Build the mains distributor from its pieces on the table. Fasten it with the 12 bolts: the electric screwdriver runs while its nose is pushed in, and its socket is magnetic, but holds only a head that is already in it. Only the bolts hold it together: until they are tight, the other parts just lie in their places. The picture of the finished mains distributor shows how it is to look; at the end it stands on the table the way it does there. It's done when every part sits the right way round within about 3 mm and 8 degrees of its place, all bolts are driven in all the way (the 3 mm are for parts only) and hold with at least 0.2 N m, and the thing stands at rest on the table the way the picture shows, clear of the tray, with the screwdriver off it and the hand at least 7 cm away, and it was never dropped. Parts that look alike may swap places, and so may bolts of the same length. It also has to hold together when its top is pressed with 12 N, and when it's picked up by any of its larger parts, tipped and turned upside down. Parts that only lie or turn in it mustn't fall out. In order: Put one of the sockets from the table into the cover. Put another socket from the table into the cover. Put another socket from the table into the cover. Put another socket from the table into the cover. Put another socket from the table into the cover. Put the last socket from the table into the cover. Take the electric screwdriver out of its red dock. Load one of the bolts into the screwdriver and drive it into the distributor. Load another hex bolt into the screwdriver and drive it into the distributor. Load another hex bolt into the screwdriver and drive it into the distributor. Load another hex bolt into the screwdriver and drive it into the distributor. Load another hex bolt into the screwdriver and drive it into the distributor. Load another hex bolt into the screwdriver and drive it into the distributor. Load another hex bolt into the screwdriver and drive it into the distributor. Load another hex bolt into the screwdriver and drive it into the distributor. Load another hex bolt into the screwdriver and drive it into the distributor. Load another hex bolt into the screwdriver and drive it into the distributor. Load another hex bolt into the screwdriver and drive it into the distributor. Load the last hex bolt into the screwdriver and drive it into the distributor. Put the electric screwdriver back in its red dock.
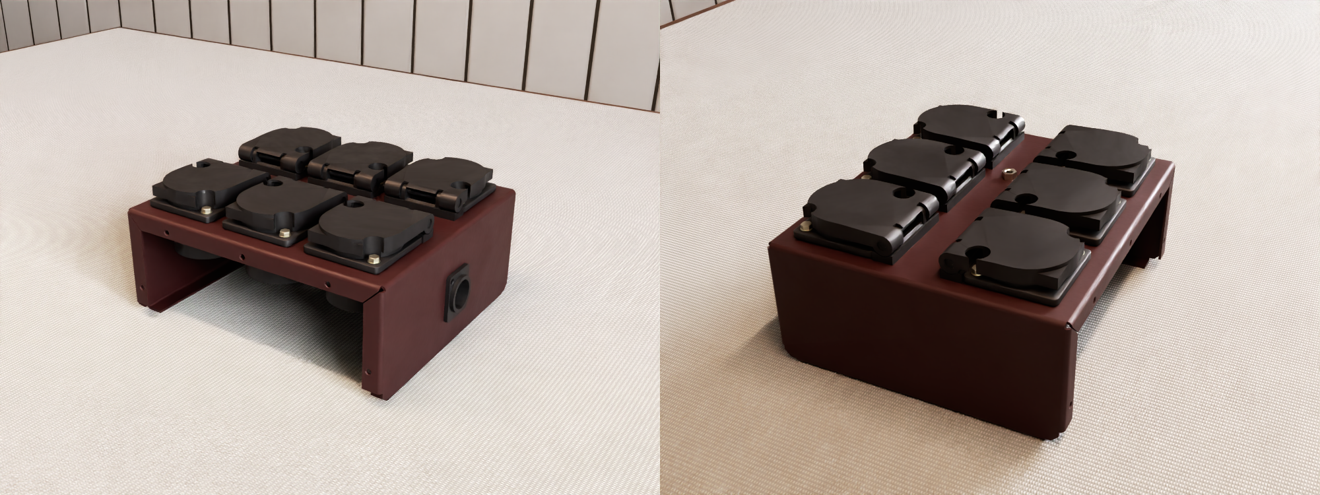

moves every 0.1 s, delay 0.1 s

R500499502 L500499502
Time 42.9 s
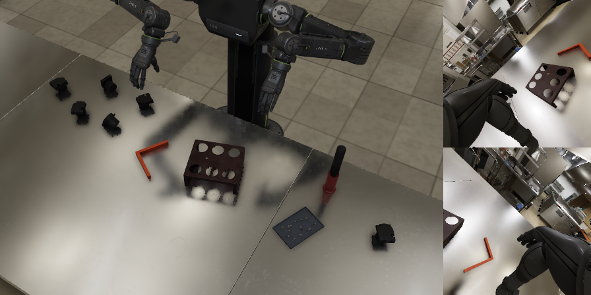C550 R437750546500600500449500414081t513490603i518589604m503589605r489590602l476588586e407713629 L538760528500600501550500587081t513510603i518411604m503410605r489410602l476412586e618739572

hold
hold
hold
hold
R499500501
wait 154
R500498502 L500498501
R500494502 L500494501e499497498
R500486502e500487499 L500486501e499488499
R500476501e500477499 L500477502e499478499
R500469502e500469499 L500469502e499470499
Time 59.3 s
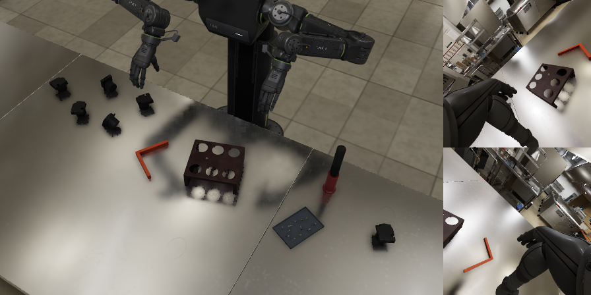C550 R437748546500600500449500414081t513490603i518589604m503589605r489590602l476588586e407712629 L538758528500600501550499587081t513510603i518411604m503410605r489410602l476412586e618738572

R500464502e500464499 L499463502e499465499
R499461502e500462499 L499460501e499462499
R499461501e499462499 L500461501e499462499
R499465501e499465498 L500465501e499466499
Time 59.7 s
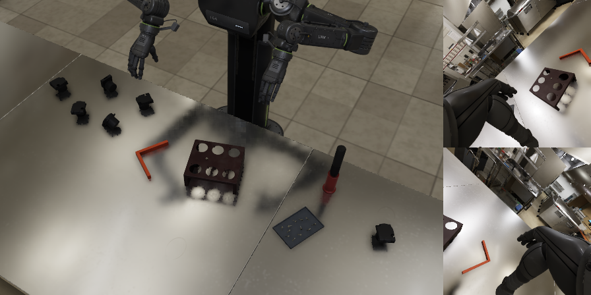C550 R437737546500600500450500414081t513490603i518589604m503589605r489590602l476588586e407701630 L538747528500600501550500587081t513510603i518411604m503410605r489410602l476412586e618726572

R500471501e498471498 L500471502e499472499
R500479502e497479498 L500479502
Le499490499
R499496502e498496498
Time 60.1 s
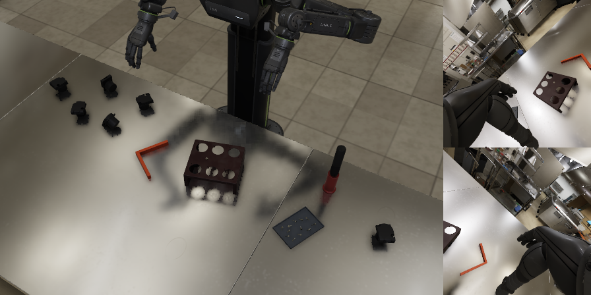C550 R437727545500600500450500414081t513490603i518589604m503589605r489590602l476588586e408690630 L538737528500600501550499587081t513510603i518411604m503410605r489410602l476412586e618716572

Le498506497
Re499497499
Le497508497
Re500497499
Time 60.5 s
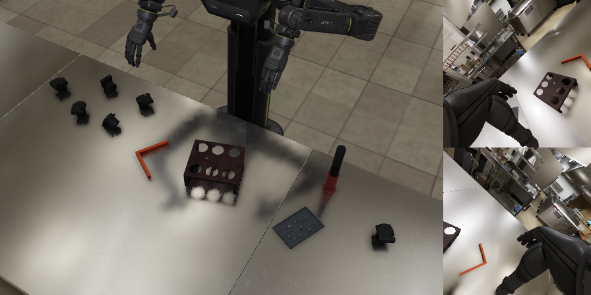C550 R437726546500600501449500414081t513490603i518589604m503589605r489590602l476588586e407690629 L538736528500600501550499587081t513510603i518411604m503410605r489410602l476412586e618714572

Le497508497
Re500497499
hold
R500501501499499499500
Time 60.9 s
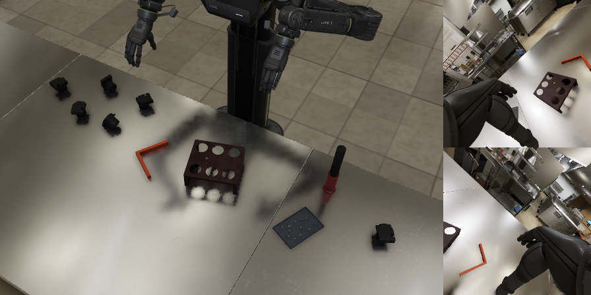C550 R437726546500600500449500414081t513490603i518589604m503589605r489590602l476588586e407690629 L538736528500600501550500587081t513510603i518411604m503410605r489410602l476412586e618714572

R500507501498497497500e494512501
R499512501496495495500e489524504
R497518502495493492500e484537507
R493522503492493490500e481547513
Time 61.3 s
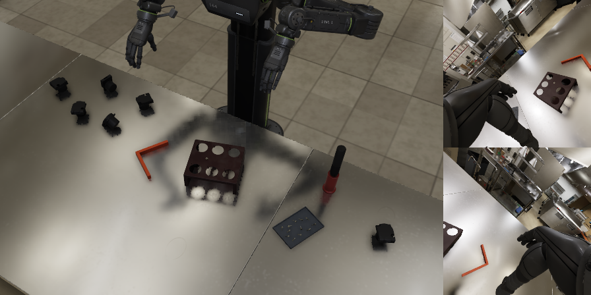C550 R438728545502600499452500412081t513490603i518589604m503589605r489590602l476588586e405692630 L538736528500600501550500587081t513510603i518411604m503410605r489410602l476412586e619713573

R489525505490492489500e479556519 Le499501498
R481526508487494490500e479563527
R472526513485496492500e480567536 Le499499499
R462527519483498495500e483567546
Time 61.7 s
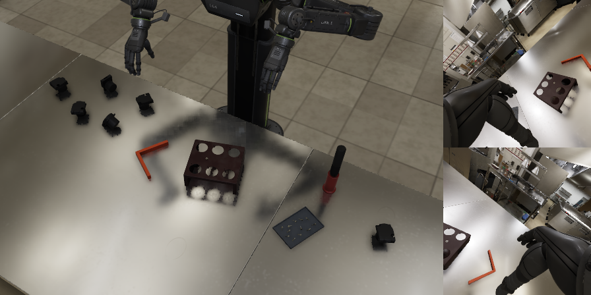C550 R435735546514598489459496409081t513490603i518589604m503590605r489590602l476588586e399709636 L538736528500600501550500587081t513510603i518411604m503410605r489410602l476412586e618714572

R453525525482501498500e488562555
R447524532483503503500e492556562
R444521538485505508500e497546565
R444517543487506513500e500535565
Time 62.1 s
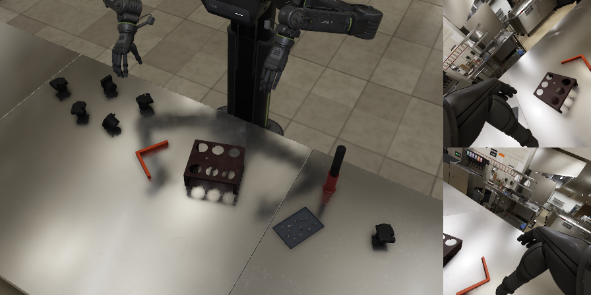C550 R421744552518594470460480411081t513490603i518589604m503590605r489590602l476588586e394730653 L538736528500600501550500587081t513510603i518411604m503410605r489410602l476412586e619713573

R448513544489506517500e503524563
R455508543492505519500e504515557 L500500501
R464504539494504519500e505507549
R472500533496502517500e504501540
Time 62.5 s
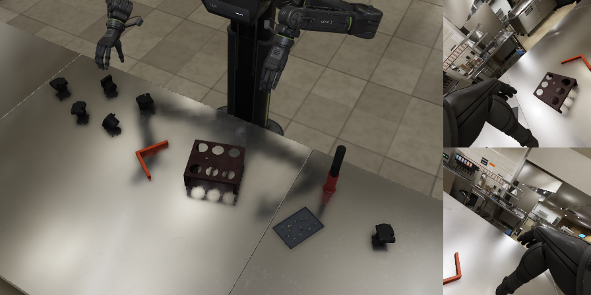C550 R403749565500590457459461417081t513490603i518589604m503590605r489590602l476588586e394740674 L538736528500600501550500587081t513510603i518411604m503410605r489410602l476412586e619713573

R480499526498501515500
R487498518499501511500e503498520
R493498511500500507500
hold
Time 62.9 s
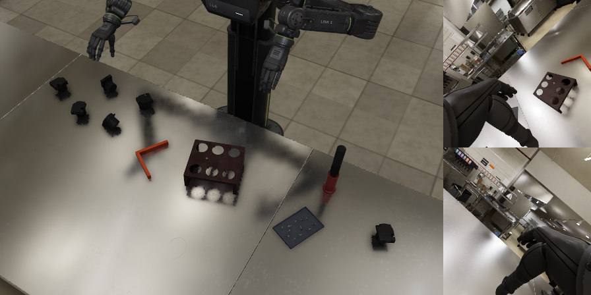C550 R394748575483587454466451420081t513490603i518589604m503590605r489590602l476588586e395739686 L538736528500600501550500587081t513510603i518411604m503410605r489410602l476412586e619713572

hold
hold
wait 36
Rr500497501
Ri501500500m501500500r500480500l501490505
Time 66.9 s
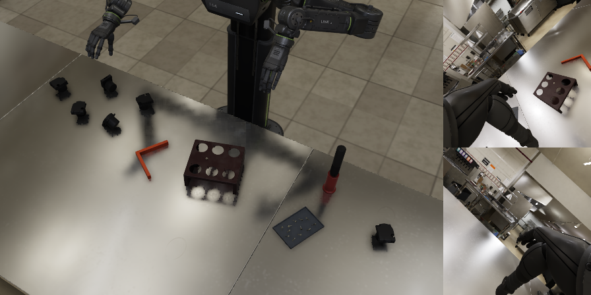C550 R393748576481587454467450420081t513490603i518589604m503590605r489590602l476588586e395739687 L538736528500600501550500587081t513510603i518411604m503410605r489410602l476412586e619713572

Ri502500500r501451484l504464503
Rm502500500r502450462l506447484
Rr502469458l504459461
Rl502483464
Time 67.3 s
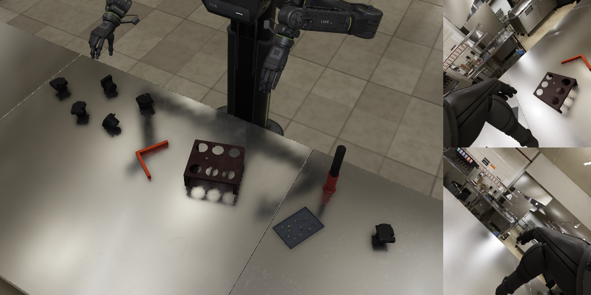C550 R393748576481587454467450420081t513490603i520589604m505590605r491536576l481539580e395739687 L538736528500600501550500587081t513510603i518411604m503410605r489410602l476412586e619713572

Rl500499480
Rr500500495l501500495
Rr500501496l500500498
hold
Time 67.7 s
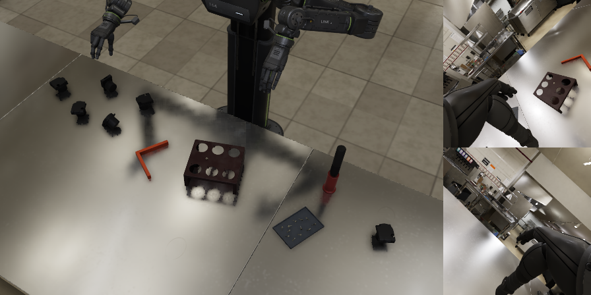C550 R393748576481587454467450420081t513489603i520589604m505590605r492533557l482532551e395739687 L538736528500600501550500587081t513510603i518411604m503410605r489410602l476412586e619713572

hold
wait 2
R500494501500500499500
R499488501500500498500t500502501i500497501m500498500
R494500500502501493500t500503501i500496501
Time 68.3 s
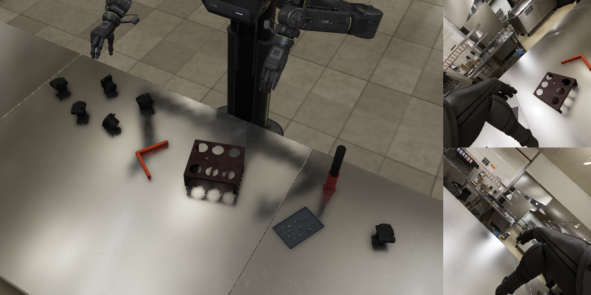C550 R393747576482587454467450420081t513489603i520589604m505589605r492534555l482532551e395739687 L538736528500600501550500587081t513510603i518411604m503410605r489410602l476412586e619713572

R489521498503501488500t500509503i500493502m500496501r500500499l501501498
R486543496505501484500t500520504i500488502m500489501r500500497l501500498
R485556495505501481500t500524503i500487502m500487501l501500498
R485562496505501480500t501524501i499488501m500487500r500500498l501500498
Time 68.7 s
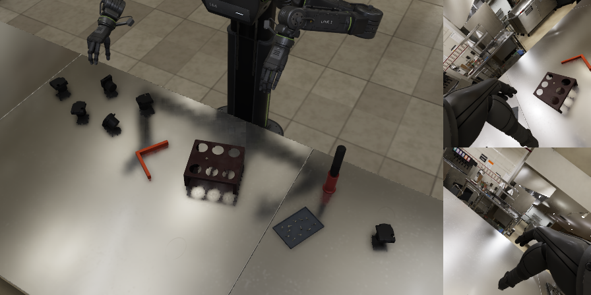C550 R390755575493590458460459418063t513503607i520578607m505581606r492534554l482533549e395740686 L538736528500600501550500587081t513510603i518411604m503410605r489410602l476412586e619713572

R485564498505501480500t501519498i499490499m500491498r500500498l501500498
R485564498505501480500t500503498i500498499m500498499r500500498l500500498
R484564497506501480500t499476497i501512498m500509499r500500502l500500501
R484564495506502480500t499474499r500500502
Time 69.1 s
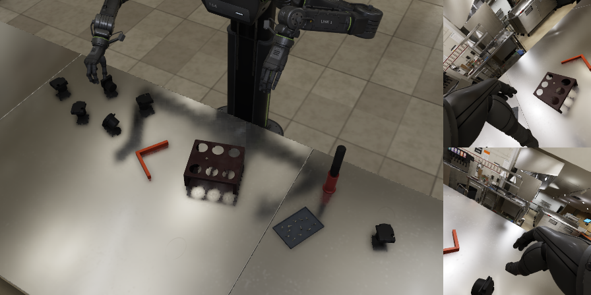C550 R386777573515592463452474416036t513521606i519569606m505572605r492534551l483533547e397745685 L538736528500600501550500587081t513510603i518411604m503410605r489410602l476412586e619713572

R483564495506502481500m500507500r500499502l500500502
R484560495505502482500r500500502
R484555496504501483500l500500501
R488543497503501487500l500500501
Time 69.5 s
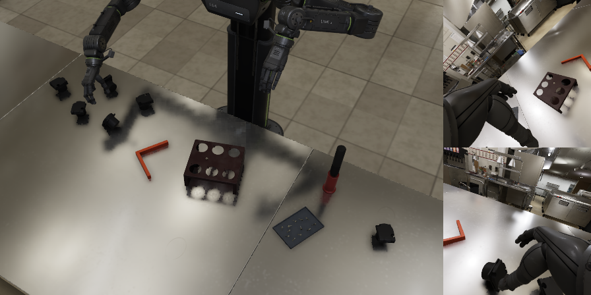C550 R381798572535588469446492416070t513498605i520580605m505581605r492533554l482533549e400752677 L538736528500600501550500587081t513510603i518411604m503410605r489410602l476412586e619713572

R491531498503501491500l500500501
R496517500502501495500
hold
R499501501
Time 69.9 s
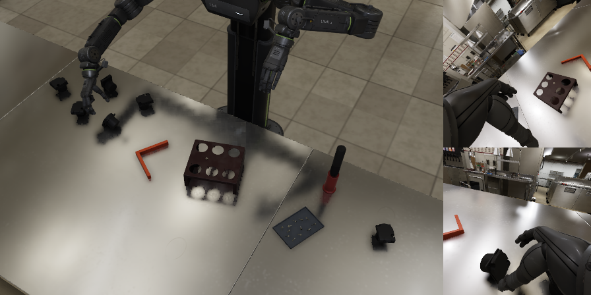C550 R378808571545585471445500416071t512497605i520580605m505581605r492534555l482533550e403757670 L538736528500600501550500587081t513510603i518411604m503410605r489410602l476412586e619712573

R500500501500500500500
hold
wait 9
R501500500
R503506498
